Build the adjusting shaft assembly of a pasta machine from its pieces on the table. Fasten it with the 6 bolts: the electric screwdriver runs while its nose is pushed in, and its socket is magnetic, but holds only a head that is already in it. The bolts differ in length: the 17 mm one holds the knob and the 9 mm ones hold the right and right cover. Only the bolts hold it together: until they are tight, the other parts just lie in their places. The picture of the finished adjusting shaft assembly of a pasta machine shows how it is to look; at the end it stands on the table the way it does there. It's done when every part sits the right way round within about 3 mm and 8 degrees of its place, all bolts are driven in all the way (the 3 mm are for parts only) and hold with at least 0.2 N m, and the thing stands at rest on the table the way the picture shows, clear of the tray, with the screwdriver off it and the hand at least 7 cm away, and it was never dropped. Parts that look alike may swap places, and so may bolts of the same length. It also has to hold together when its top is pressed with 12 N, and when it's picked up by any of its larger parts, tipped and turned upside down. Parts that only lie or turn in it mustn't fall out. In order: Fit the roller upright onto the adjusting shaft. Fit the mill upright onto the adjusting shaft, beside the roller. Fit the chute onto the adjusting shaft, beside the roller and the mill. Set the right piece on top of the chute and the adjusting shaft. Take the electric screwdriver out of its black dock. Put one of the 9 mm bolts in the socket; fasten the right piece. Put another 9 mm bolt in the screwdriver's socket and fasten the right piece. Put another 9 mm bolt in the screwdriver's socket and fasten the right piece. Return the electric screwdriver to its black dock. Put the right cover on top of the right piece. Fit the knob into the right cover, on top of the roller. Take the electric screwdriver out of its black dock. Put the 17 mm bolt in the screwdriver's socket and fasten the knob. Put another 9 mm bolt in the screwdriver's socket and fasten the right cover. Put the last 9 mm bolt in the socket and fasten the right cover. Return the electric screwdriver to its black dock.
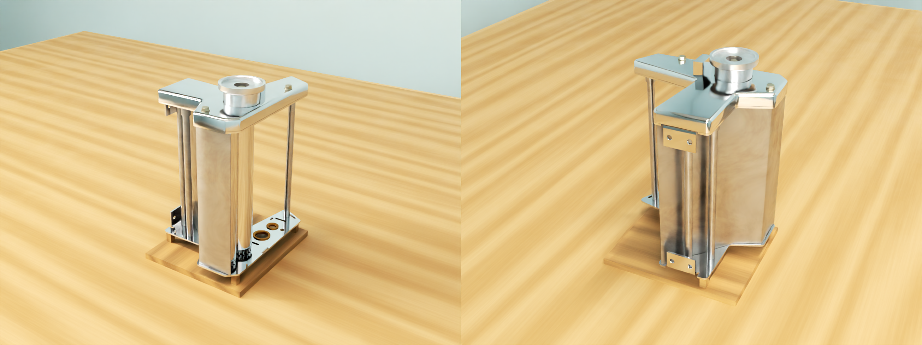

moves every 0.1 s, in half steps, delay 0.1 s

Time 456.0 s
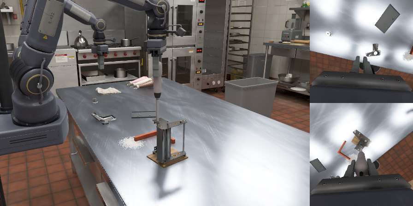C517 R502551493500600500479500402035e435468459 L425567624500600500559500420010e365469591

hold
R498506498
hold
hold
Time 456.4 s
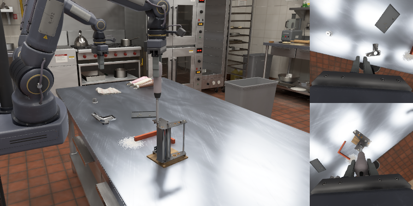C517 R502551493500600499479500402035e435468459 L425567624500600500559500420010e365469591

R498506500
hold
R498508500
R498506498
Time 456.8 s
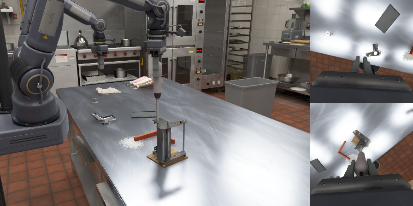C517 R502551493500600499479500402035e435468459 L425567624500600500559500420010e365469591

hold
R498506498
hold
hold
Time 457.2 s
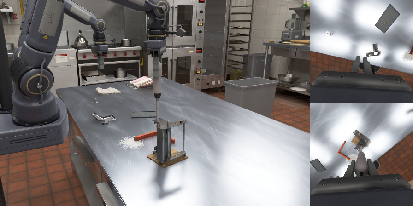C517 R502551493500600500479500402035e435468459 L425567624500600500559500420010e365469591

hold
R498508500
hold
hold
